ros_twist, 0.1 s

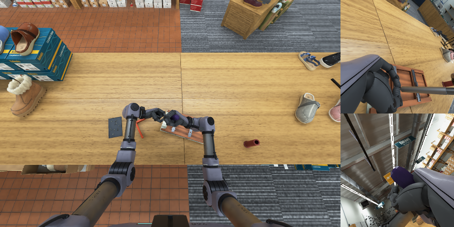R 382 35 1076, -53 82 20, 78 38 50, 0, tips 35 64 103, 21 39 66, 5 38 66, -11 33 63, -26 31 60. L 467 35 885, -52 -78 -33, -82 36 45, 0, tips 15 -41 108, 21 -51 109, 5 -43 67, -12 -41 60, -27 -39 55. Base. Head 0 69. Camera 216 0 1645, 36 0 -93, 0 -100 0

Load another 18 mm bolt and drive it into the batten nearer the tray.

right_twist: {linear: {x: 0.000, y: 0.000, z: 0.000}, angular: {x: 0.00, y: 0.00, z: 0.00}}
right_gripper: {position: 0.000}
right_thumb: {thumb_x: 0.000, thumb_y: 0.000, thumb_z: 0.000}
right_index: {index_x: 0.000, index_y: 0.000, index_z: 0.000}
right_middle: {middle_x: 0.000, middle_y: 0.000, middle_z: 0.000}
right_ring: {ring_x: 0.000, ring_y: 0.000, ring_z: 0.000}
right_little: {little_x: 0.000, little_y: 0.000, little_z: 0.000}
left_twist: {linear: {x: 0.003, y: 0.006, z: -0.003}, angular: {x: 0.15, y: 0.13, z: -0.43}}
left_gripper: {position: 0.000}
left_thumb: {thumb_x: 0.000, thumb_y: 0.000, thumb_z: 0.000}
left_index: {index_x: 0.000, index_y: 0.000, index_z: 0.000}
left_middle: {middle_x: 0.000, middle_y: 0.000, middle_z: 0.000}
left_ring: {ring_x: 0.000, ring_y: 0.000, ring_z: 0.000}
left_little: {little_x: 0.000, little_y: 0.000, little_z: 0.000}
cmd_vel: {linear: {x: 0.000, y: 0.000}, angular: {z: 0.00}}
head: {pan: 0.00, tilt: 0.00}
